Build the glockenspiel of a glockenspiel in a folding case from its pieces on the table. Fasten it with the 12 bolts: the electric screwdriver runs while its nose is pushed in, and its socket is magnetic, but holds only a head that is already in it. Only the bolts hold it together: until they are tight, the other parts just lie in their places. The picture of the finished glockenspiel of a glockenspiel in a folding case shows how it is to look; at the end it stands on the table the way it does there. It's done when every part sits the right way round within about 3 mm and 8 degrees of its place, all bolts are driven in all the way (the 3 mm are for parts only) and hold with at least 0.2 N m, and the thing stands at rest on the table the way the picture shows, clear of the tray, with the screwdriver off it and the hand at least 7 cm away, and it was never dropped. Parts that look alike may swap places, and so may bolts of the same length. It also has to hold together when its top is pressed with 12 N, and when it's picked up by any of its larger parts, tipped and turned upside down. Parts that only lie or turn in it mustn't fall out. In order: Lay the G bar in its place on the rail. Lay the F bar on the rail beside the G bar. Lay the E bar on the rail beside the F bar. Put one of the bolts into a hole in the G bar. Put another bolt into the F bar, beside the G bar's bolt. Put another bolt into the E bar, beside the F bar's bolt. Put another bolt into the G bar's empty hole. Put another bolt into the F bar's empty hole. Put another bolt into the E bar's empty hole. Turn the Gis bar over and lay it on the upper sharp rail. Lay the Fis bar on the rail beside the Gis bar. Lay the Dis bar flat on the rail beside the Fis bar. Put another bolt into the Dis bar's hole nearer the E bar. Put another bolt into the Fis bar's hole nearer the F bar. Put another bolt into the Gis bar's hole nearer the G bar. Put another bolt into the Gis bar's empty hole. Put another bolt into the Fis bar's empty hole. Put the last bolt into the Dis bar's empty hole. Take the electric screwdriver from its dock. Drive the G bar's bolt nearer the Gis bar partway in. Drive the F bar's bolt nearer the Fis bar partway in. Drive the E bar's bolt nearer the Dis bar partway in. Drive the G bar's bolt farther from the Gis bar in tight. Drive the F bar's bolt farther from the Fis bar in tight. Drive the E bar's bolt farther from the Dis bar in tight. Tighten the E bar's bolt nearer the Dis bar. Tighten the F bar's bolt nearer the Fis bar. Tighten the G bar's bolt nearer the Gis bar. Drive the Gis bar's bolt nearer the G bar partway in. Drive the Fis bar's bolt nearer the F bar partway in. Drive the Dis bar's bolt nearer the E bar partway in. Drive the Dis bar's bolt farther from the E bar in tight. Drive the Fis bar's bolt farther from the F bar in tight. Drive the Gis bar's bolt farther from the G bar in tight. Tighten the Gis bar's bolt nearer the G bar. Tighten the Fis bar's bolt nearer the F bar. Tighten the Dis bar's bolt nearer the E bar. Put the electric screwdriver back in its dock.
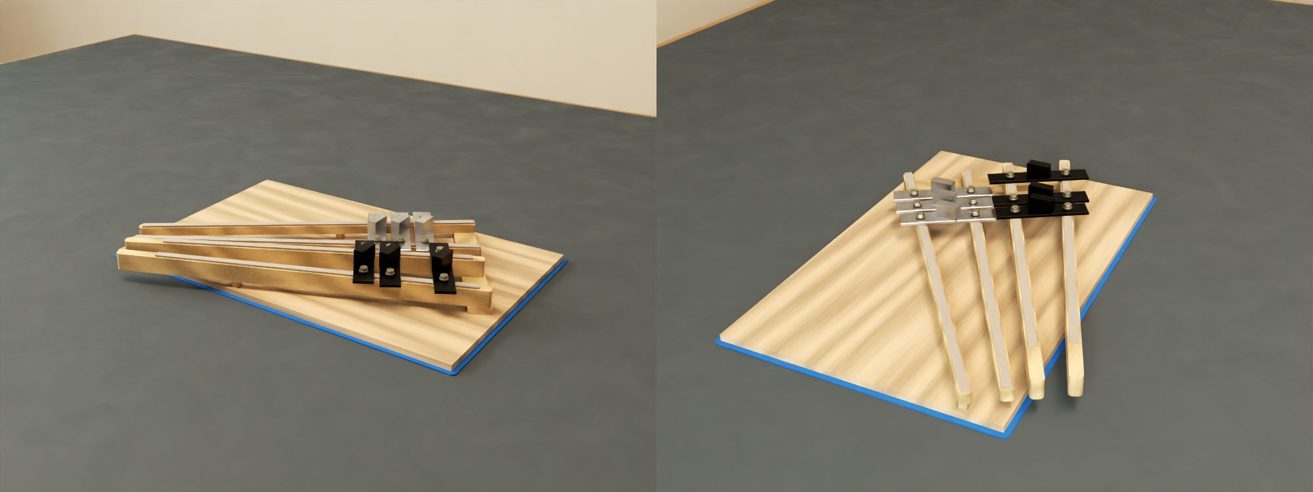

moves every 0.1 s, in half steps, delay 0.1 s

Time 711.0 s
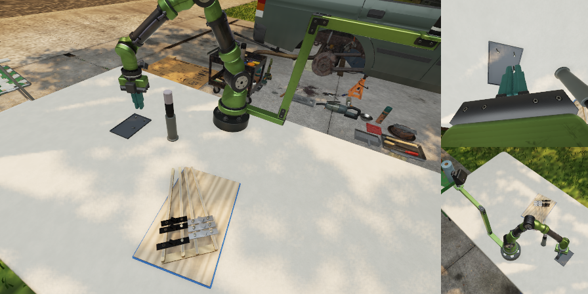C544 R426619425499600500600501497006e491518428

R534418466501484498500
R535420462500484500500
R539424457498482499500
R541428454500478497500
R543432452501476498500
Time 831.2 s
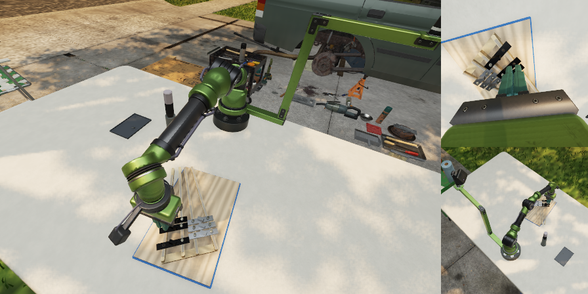C544 R473628305502600506406500534006e506557370

R500502500
hold
hold
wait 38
R500502497
R498504493
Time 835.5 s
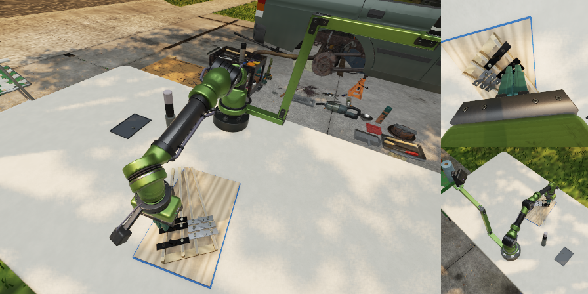C544 R473628305502600506406500534006e506557370

R496506489
R494508488
R495510491
R498510493
R500510497
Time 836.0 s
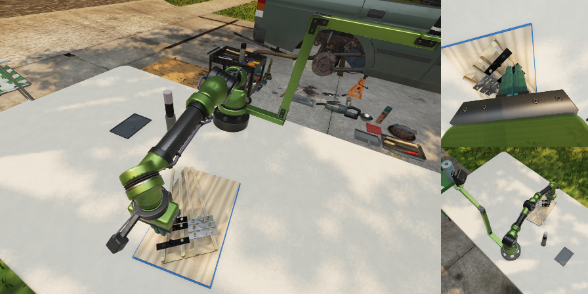C544 R472630302502600506406500534006e504562369

R501510498
R500508500
R500506500
R500506500
hold
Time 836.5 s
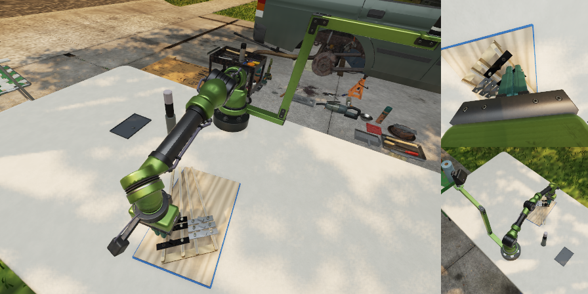C544 R472633302502600506406500534006e504563368

R500502500
R500502500
hold
hold
hold
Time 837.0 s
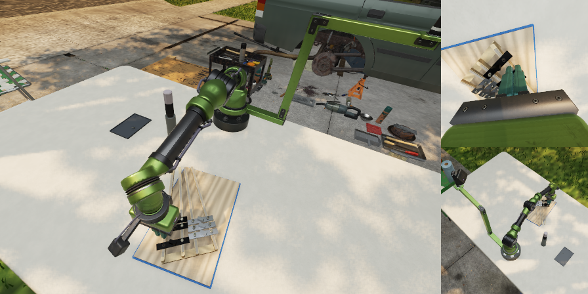C544 R472633302502600506406500534006e504564368

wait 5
R500502500
R501504498
hold
R500504500
hold
R500504500
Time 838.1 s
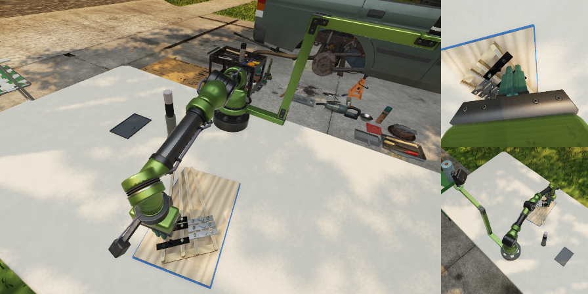C544 R472634302502600506406500534006e504564368

R500502500
hold
hold
hold
hold
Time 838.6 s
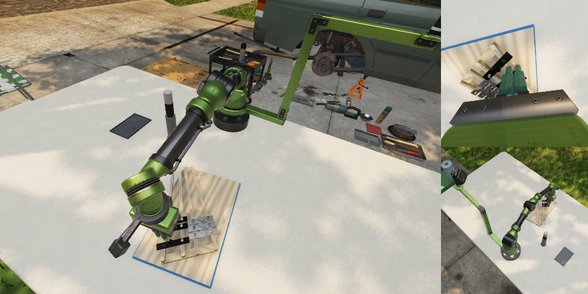C544 R472634302502600506406500534006e504564368

hold
hold
hold
R500502500500500500514
R500502500500500500504
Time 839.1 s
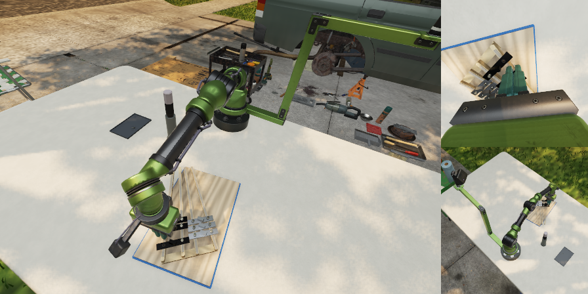C544 R472634302502600506406500534006e504564368

hold
hold
hold
hold
hold
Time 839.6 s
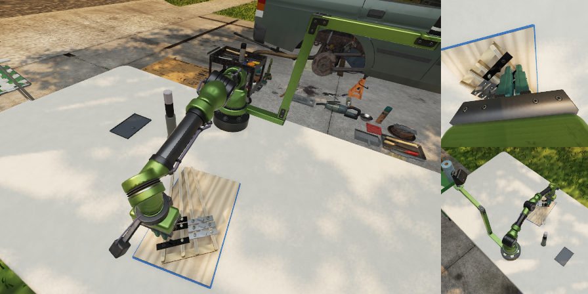C544 R472635302502600506406500534010e504564368

hold
hold
hold
hold
hold
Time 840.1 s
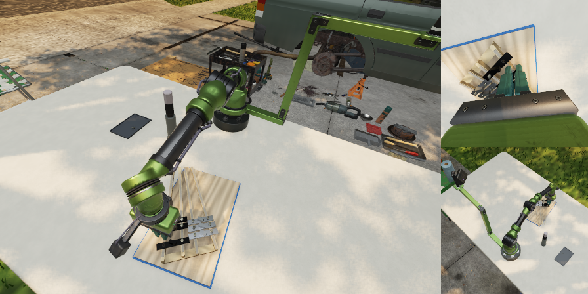C544 R472635302502600506406500534010e504564368

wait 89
R500498500
R500496500
R500492500
R500486500
R499480502
R498476506500498500500
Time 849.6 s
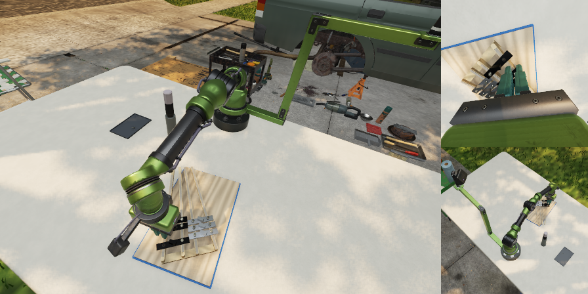C544 R472632302502600506406500534010e504564368

R492474517500496500503
R484472533500490500500
R476472550498484499500e510438526
R468472567498478499500
R461474579498472499500
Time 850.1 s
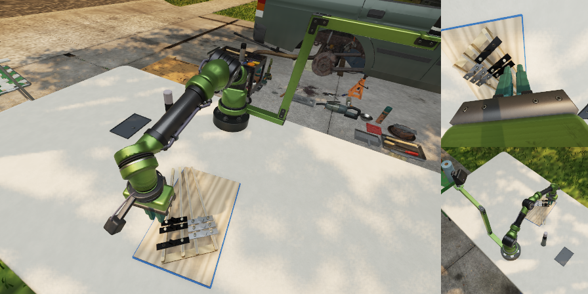C544 R468625311502600506403500524013e505553372

R456476585498470499500
R456480585500470500500
R458482586501468498500
R459484585500466497500
R456486585498464499500
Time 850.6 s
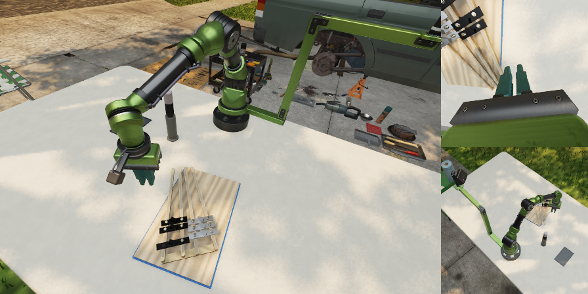C544 R456619334502600505400502495013e503536385

R456486585500464500500
R458484586500462500500
R459484585498460499500
R459486582498460499500
R461486579498460499500
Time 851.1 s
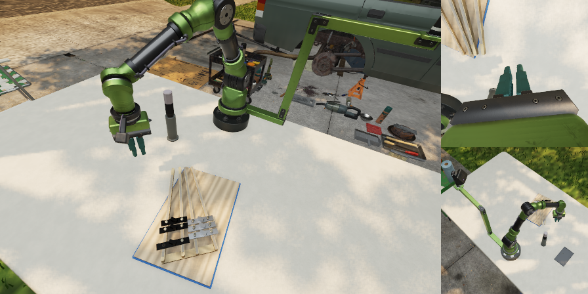C544 R445615357501600503408502460013e499526399

R462486577500460500500
R462488577500460500500
R460488578498458499500
R457486581498456499500
R456484585500454500500
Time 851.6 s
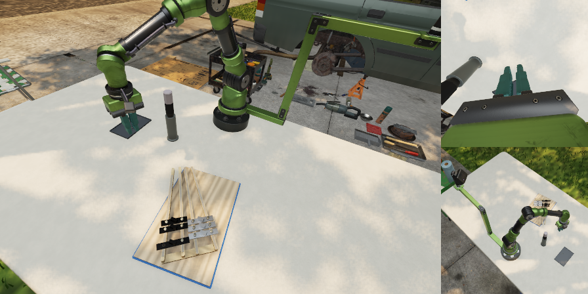C544 R434611379500600502430501428013e496521411

R458484586500454500500
R458488586500452500500
R459494585500454500500
R462502577500458500500
R467518565498464499500
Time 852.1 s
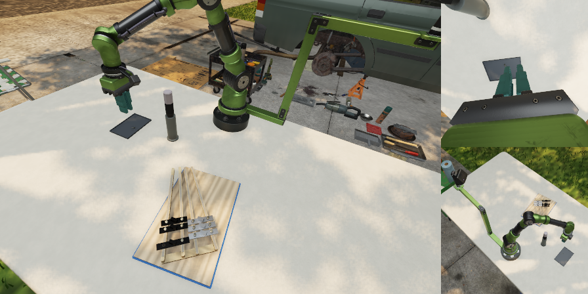C544 R423608402500600501467501406013e491520420

R472542552500472500500
R478564538499478502500
R485578526499486502500
R491582518500492500500
R494570511500494500500
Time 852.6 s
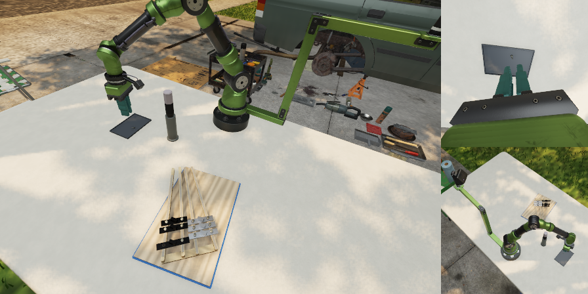C544 R416624413500600500488500401013e482524423

R497552508
R499532502
R499516502
hold
hold
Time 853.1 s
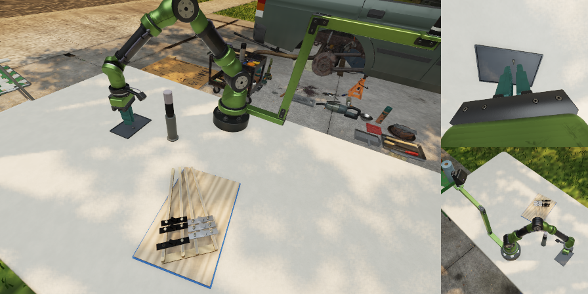C544 R416634415500600500490500401013e476529422

R500498500500498500500
hold
hold
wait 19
R503504500
R506510499
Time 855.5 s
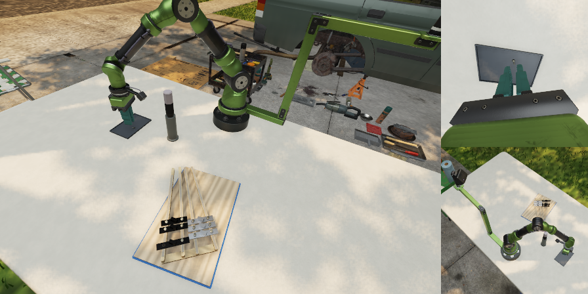C544 R416634415500600500491500400013e476529422

R508516499
R510518497
R508520499
R506520499
R503518500
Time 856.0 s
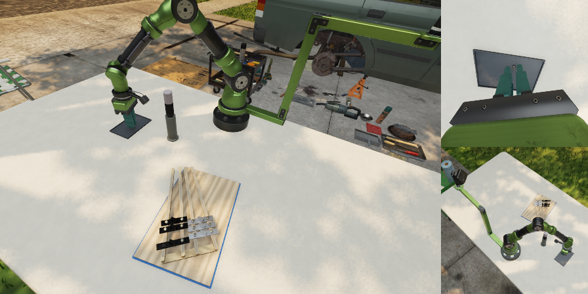C544 R418638415500600500491500400013e475529422

R500514500
R500508500
R500502500500500500487
hold
R500500500
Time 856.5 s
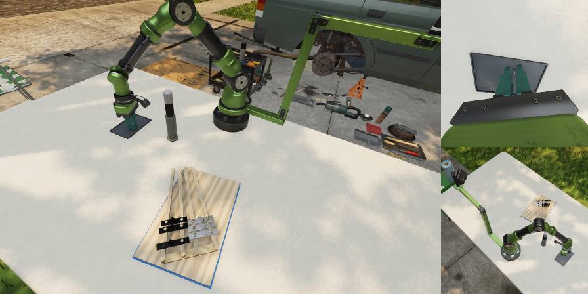C544 R418641415500600500490500400013e474531421

hold
hold
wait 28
R500496500
R500492500
R500486500
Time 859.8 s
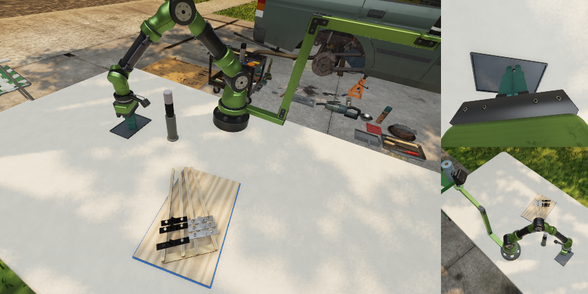C544 R418641415500600500491500400006e474531421

R500480500
R500472500
R500458500
R502442501
R502426501
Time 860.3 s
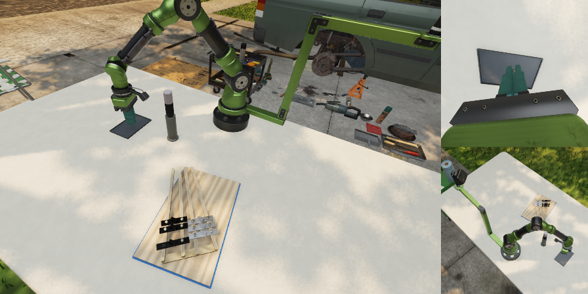C544 R418632415500600500491500400006e478527422

R502414501
R507408495
R515410487
R527416478
R542424469
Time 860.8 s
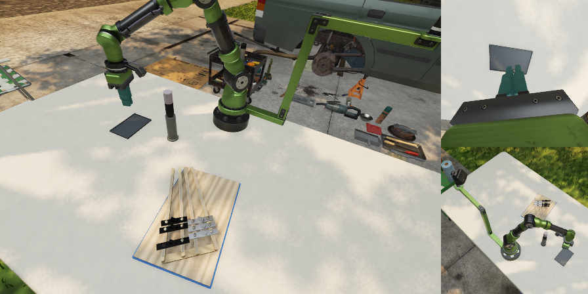C544 R421608413500600500490500400006e489520425

R552432462
R559438457
R561442454500498500500
R563444453
R563450453
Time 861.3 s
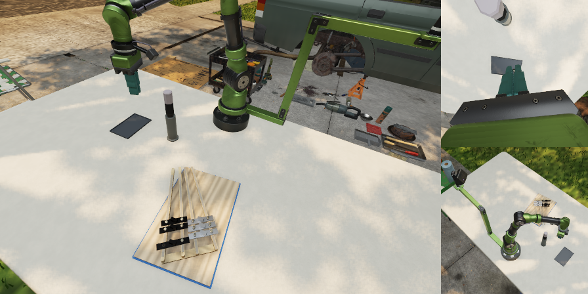C544 R436590402499600500491500400006e504513429

R565460452
R567474451501498498500
R568492449
R566512448
R562528450498498499500
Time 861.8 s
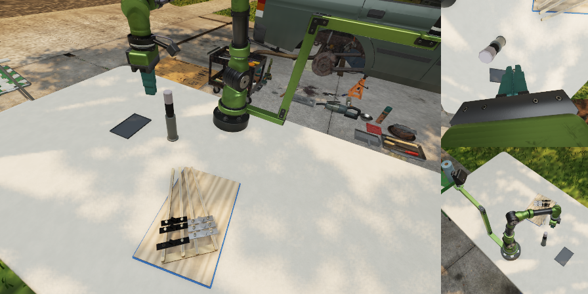C544 R454583388499600501492501400006e515511433

R557540450
R554550451
R553556452500498500500
R553558455
R555560456
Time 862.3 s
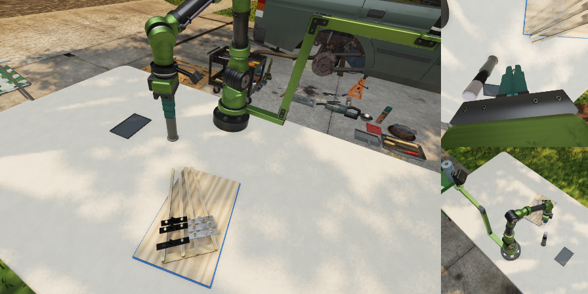C544 R469596375500600501494501400006e516511431

R557560456
R559560460500498500500
R560558463
R561556464
R561558464
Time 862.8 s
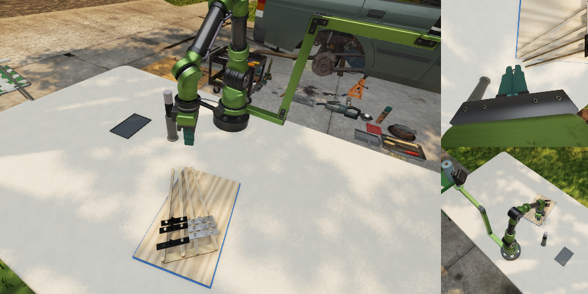C544 R485613364500600501495501400006e514513423

R561562464498498499500
R562562463
R559560460499498502500
R552558462499498502500
R541552471
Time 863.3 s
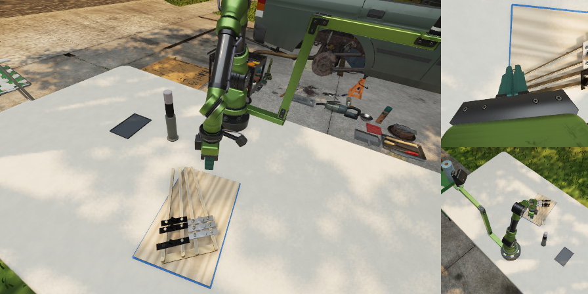C544 R502629353499600501496501400006e512517410

R529542479
R517532488
R507524495
R501518498
R500510500
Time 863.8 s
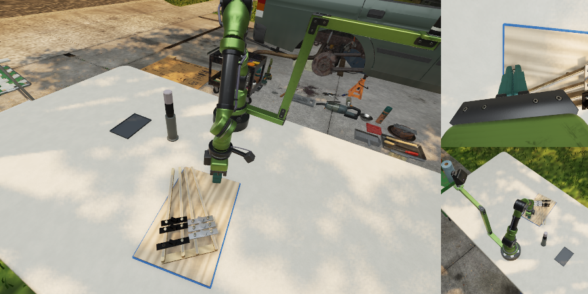C544 R507639349499600500496500400006e512522400

R500506500
hold
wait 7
R500500500500500500514
R500500500500500500509
hold
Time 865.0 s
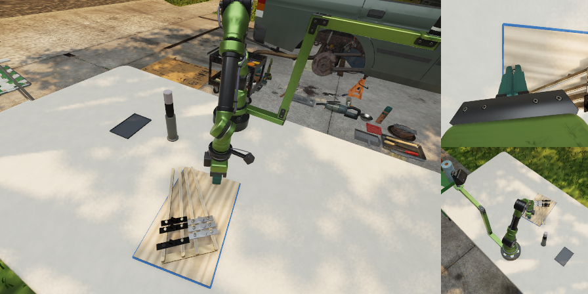C544 R507640349499600500496500400006e512523399

hold
hold
hold
hold
hold
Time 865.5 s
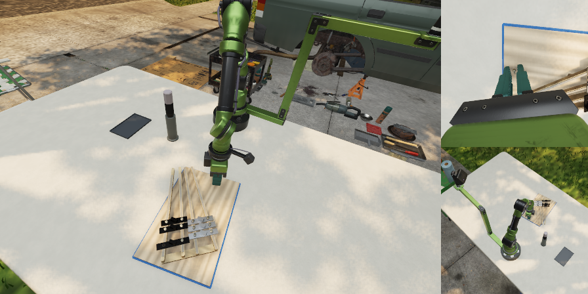C544 R507640349499600500496500400015e512523399

hold
hold
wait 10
R500496500
R500492500
R500484500
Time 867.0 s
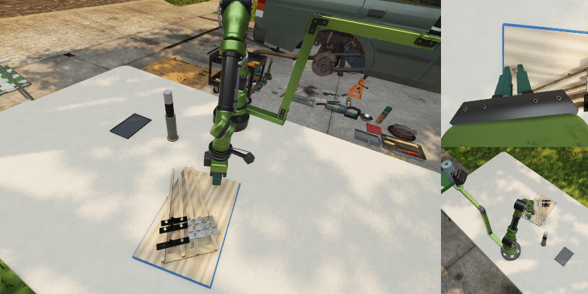C544 R507640349499600500496500400015e512523399

R500476500
R500472500500496500500
R500472500500492503506
R500474503502482507500
R502480504504472511500
